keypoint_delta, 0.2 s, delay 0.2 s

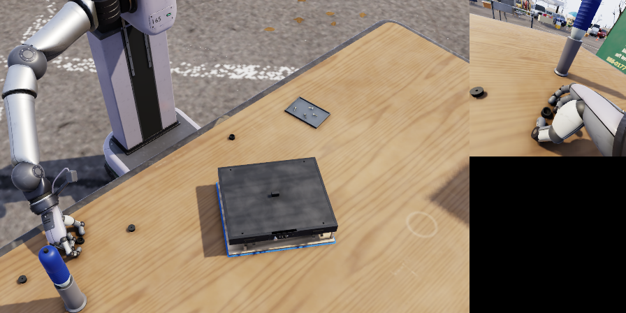R -352 1028 592, 53 85 6, 5 4 -100, 20, tips 14 17 91, 14 63 91, 6 36 61, -8 34 54. Base. Camera 1788, 1 77 64, 100 -1 0

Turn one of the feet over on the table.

R500493500500500504501500495t500499500i500503500m500500501r500501501
